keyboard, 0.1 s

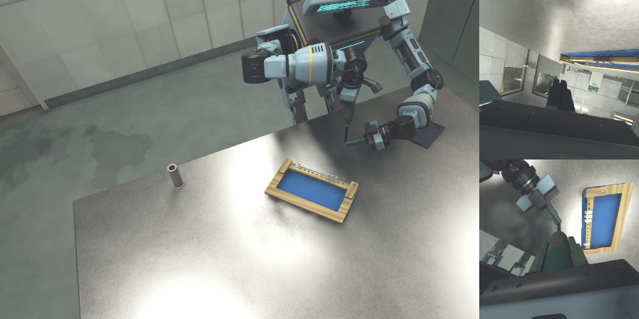R 275 935 1005, 1 100 -1, -40 0 -92, 36. L 288 1099 1004, -95 31 3, -3 0 -100, 2. Base. Camera 1197, -9 75 66, 99 12 0

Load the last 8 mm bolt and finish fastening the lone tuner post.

R> x36 L> z7
